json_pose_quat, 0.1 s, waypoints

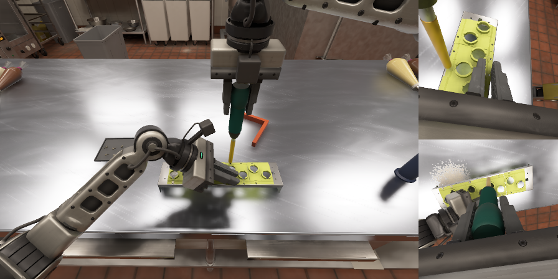R 430 -57 224, 2 1 -100, 0 -100 -1, 34. L 372 -56 62, 0 -82 -58, -100 0 0, 10. Base. Head 0 45. Camera 121 0 441, 71 0 -71, 0 -100 0
{"right": {"position": [0.430, -0.057, 0.224], "rotation": [0.003, -1.000, 0.001, -0.012], "gripper": 0.034}, "left": {"position": [0.372, -0.056, 0.062], "rotation": [0.326, 0.626, -0.629, 0.326], "gripper": 0.010}, "base": [0.000, 0.000, 0.000], "head": [0.002, 0.784]}

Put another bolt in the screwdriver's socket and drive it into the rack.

{"right": {"position": [0.430, -0.057, 0.223], "rotation": [0.001, -1.000, 0.003, -0.004], "gripper": 0.025}, "left": {"position": [0.373, -0.056, 0.062], "rotation": [0.330, 0.625, -0.626, 0.330]}, "base": [0.001, 0.000, 0.000], "head": [-0.002, 0.771]}
